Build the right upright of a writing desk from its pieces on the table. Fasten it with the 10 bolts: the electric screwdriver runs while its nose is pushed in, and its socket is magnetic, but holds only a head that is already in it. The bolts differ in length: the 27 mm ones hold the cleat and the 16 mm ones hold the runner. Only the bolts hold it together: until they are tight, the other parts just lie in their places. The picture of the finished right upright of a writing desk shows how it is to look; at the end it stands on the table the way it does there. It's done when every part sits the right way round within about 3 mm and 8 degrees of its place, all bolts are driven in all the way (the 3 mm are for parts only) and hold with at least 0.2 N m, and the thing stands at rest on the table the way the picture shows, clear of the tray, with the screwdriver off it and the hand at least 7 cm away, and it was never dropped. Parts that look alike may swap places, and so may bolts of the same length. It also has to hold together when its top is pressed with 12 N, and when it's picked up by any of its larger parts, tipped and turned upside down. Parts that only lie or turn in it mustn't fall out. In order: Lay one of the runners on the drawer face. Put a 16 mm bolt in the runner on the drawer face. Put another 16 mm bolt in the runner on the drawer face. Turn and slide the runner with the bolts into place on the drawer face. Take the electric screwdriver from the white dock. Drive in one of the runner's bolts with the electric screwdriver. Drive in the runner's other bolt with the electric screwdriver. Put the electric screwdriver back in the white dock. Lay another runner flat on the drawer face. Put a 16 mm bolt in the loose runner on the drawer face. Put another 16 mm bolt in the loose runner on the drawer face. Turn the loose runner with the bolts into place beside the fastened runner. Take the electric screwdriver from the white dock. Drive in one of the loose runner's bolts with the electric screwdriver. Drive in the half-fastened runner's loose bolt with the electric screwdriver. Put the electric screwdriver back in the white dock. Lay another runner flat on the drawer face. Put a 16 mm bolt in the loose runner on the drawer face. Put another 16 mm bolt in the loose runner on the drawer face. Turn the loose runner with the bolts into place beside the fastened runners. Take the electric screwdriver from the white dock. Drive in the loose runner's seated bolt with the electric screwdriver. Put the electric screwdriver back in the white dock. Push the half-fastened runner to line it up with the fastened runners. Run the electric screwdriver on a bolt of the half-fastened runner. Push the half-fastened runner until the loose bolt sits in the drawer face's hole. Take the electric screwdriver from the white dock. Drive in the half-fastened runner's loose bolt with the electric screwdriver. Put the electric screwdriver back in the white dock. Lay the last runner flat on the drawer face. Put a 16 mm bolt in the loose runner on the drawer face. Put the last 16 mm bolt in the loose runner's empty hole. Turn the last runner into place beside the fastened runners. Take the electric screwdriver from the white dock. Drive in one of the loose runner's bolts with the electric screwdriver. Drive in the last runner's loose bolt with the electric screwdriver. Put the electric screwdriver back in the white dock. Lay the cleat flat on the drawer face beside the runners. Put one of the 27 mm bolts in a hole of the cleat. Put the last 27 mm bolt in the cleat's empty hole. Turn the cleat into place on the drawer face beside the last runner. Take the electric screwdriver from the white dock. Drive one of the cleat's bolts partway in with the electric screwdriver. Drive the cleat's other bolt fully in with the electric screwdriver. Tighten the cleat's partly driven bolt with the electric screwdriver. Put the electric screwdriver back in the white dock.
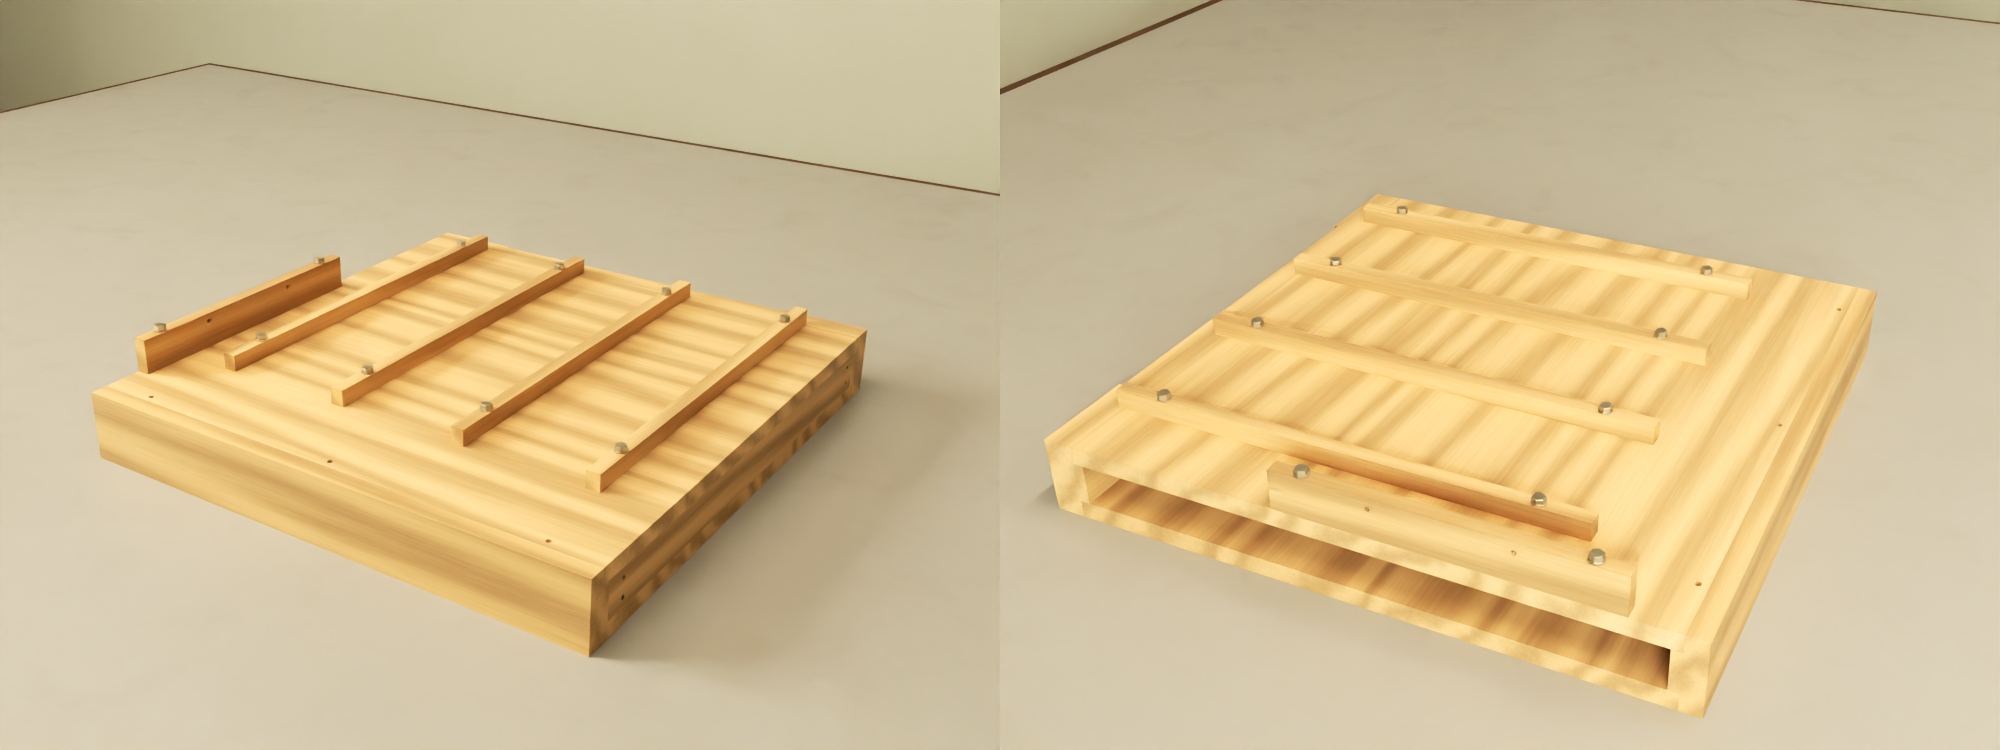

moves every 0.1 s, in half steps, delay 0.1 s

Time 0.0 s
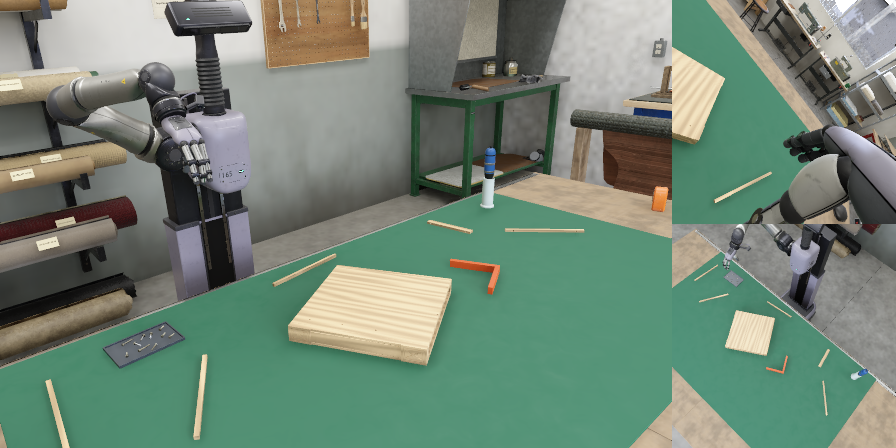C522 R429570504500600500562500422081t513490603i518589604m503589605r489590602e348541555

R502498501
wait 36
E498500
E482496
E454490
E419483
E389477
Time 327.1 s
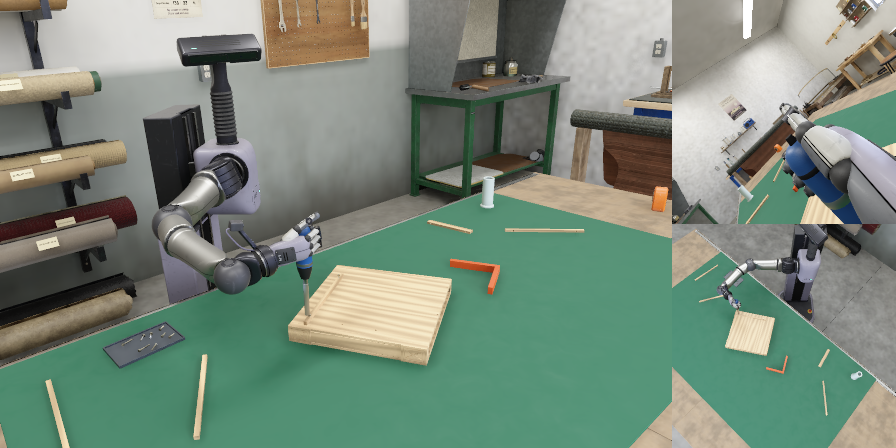C522 R482603511527487595596495472000t558579566i518542578m504537575r490538573e402607535

Rm500499493
hold
Rr500498495
Rm500499493
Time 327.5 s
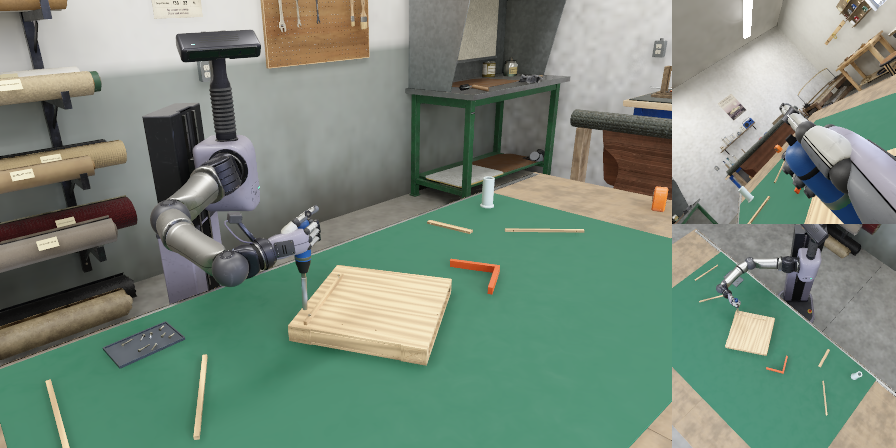C522 R481600511527488595596495472000t558579566i518541578m504537574r490537573e401605535

hold
hold
Rm500499493
Rm500499494
Ri500498495r500499496
hold
Rm500499495
hold
hold
Rr500499497
Ri500499495
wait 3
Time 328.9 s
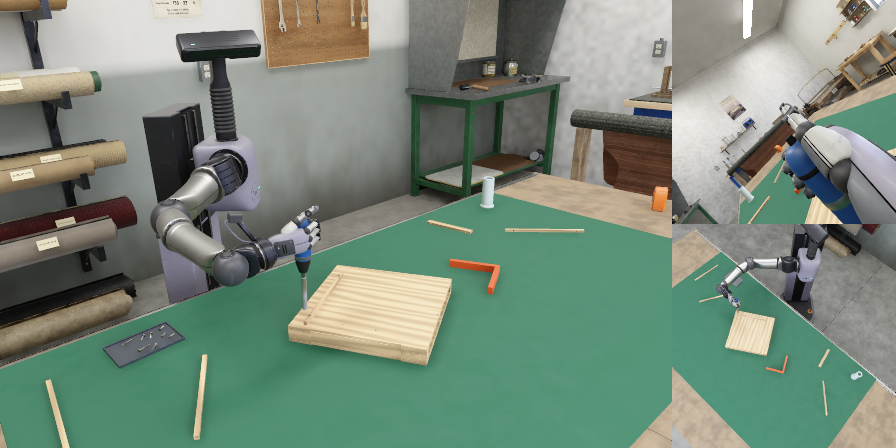C522 R481600511527487595596495472000t557579566i518541578m504536575r490537573e401605535

hold
Rm500500495
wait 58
R502496510
R510496531
R522496558500500500500
R535494591
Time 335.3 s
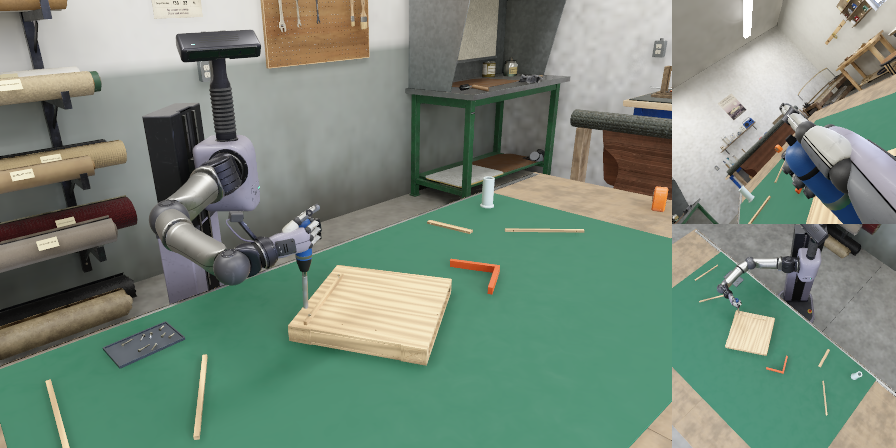C522 R482600514527487595596495472000t557579566i518541578m504536575r490537573e401605535

R546494616501500498500
R552494627
R554494632501502498500
R552492632501502498500
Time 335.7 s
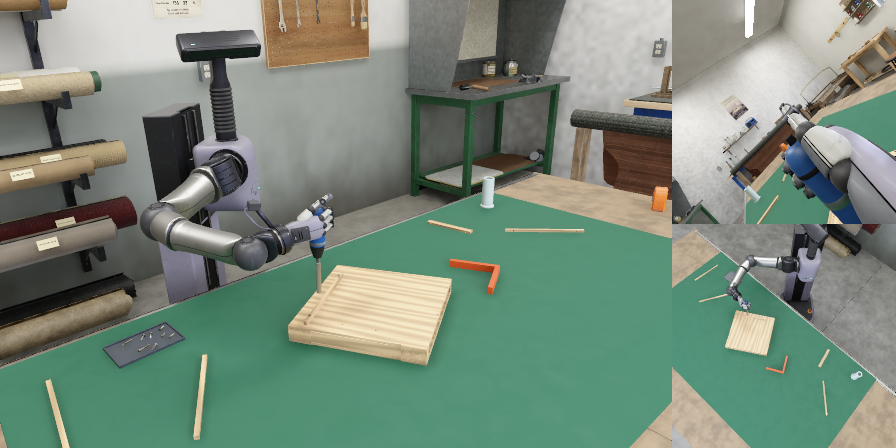C522 R489599530527486595596495472000t557579566i518541578m504536575r490537573e394607537

R546492626
R539494608501500498500
R529494586
R522496563500500500500
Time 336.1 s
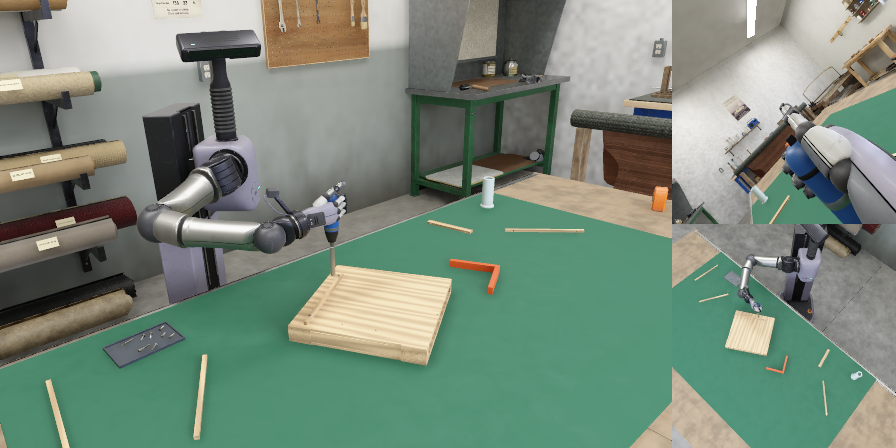C522 R496599549527485595596494472000t557579566i518541578m504536575r490537573e392608538

R514496542
R508498526
hold
hold
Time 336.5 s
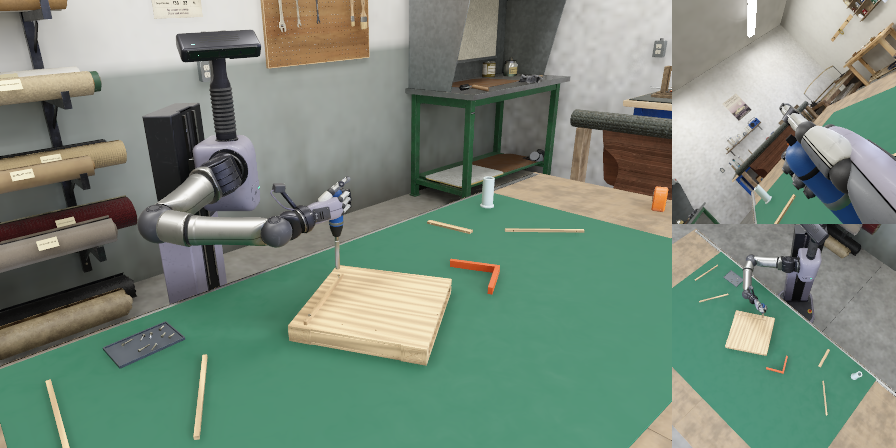C522 R499598555527484595596494472000t557579566i518541578m504536575r490537573e392609538

hold
hold
hold
R501496503500500500500
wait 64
R500502504497500501500
R499508506496500500500
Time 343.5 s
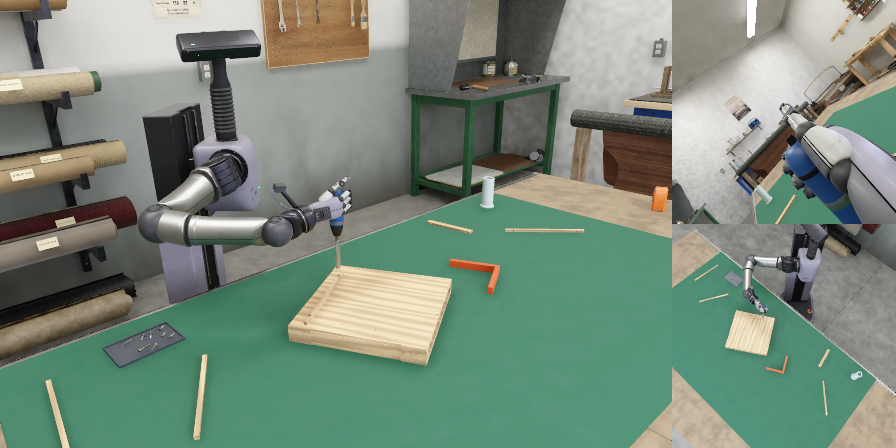C522 R499598556527484595596494471000t557579566i518541578m504536575r490537573e392609538

R500514509493500501500
R502516510493500501500
R502516510493500501500
R501514507
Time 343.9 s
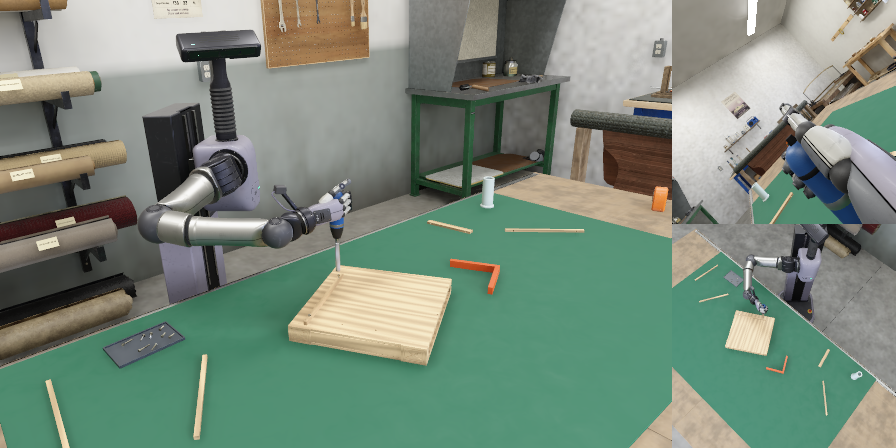C522 R499601556527487595596494472000t557579566i518541578m504536575r490537573e392609538

R500510504
hold
hold
hold
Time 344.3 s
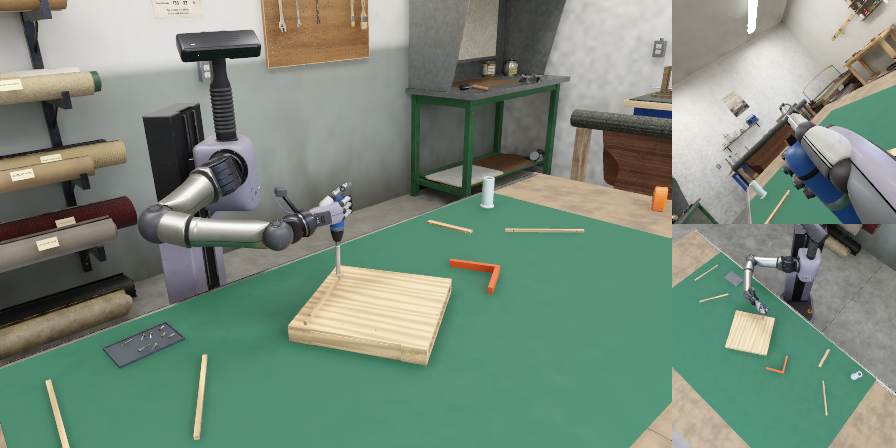C522 R499603557527488595596494472000t557579566i518541578m504536575r490537573e392609538

hold
hold
hold
hold
hold
hold
hold
hold
hold
hold
hold
hold
hold
hold
R501498503
hold
hold
R501498503
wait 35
R499500502
R499502502
hold
hold
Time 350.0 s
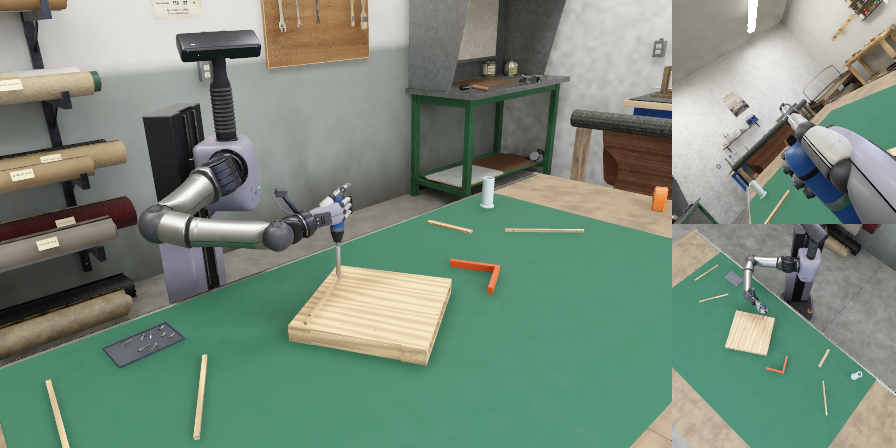C522 R499603557527488595596494472000t557579566i518541578m504536575r490537573e393609538

hold
R501500503
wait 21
R500498496504500500500
R500496491507500499500
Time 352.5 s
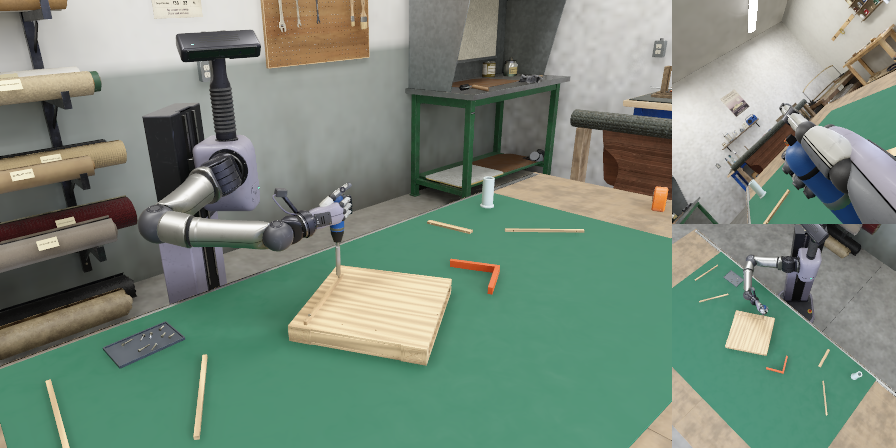C522 R499603557527488595596493472000t557579566i518541578m504536575r490537573e393609538

R500496491507500499500
R500498496
hold
hold
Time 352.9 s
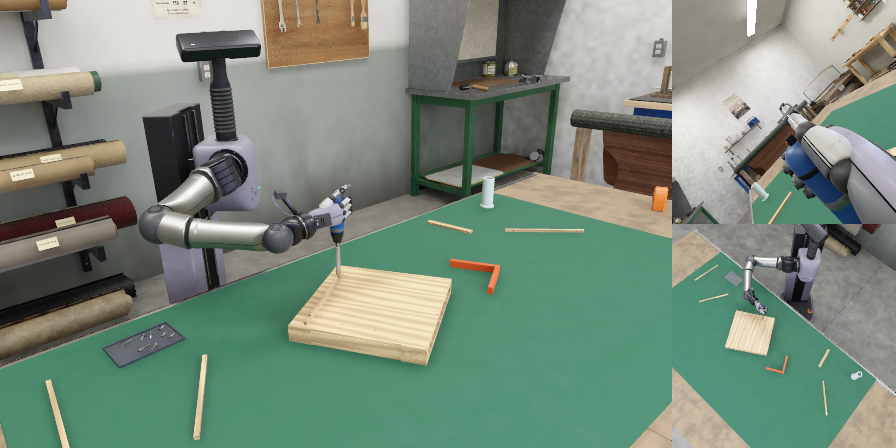C522 R499603555527485595596494471000t557579566i518541578m504536575r490537573e393609538

hold
hold
hold
R501500503
R501504503
hold
hold
R502504501
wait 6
R500504500
R500506500
hold
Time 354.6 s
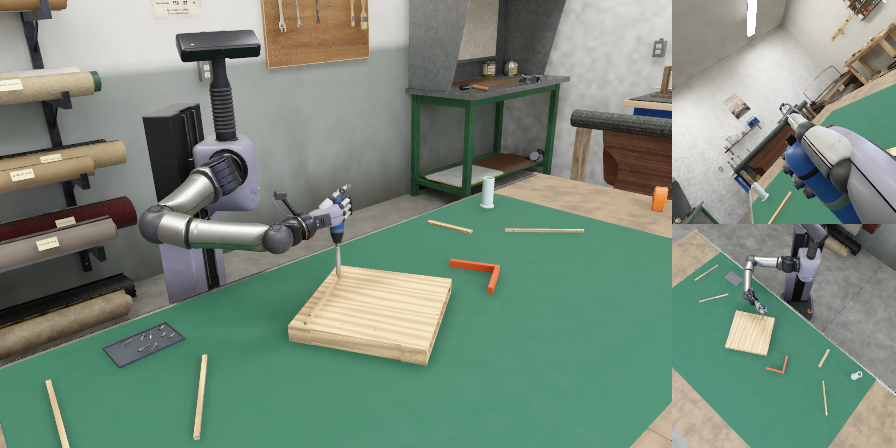C522 R499603556527485595596494472000t557579566i518541578m504536575r490537573e393609538

hold
R502504501
hold
hold
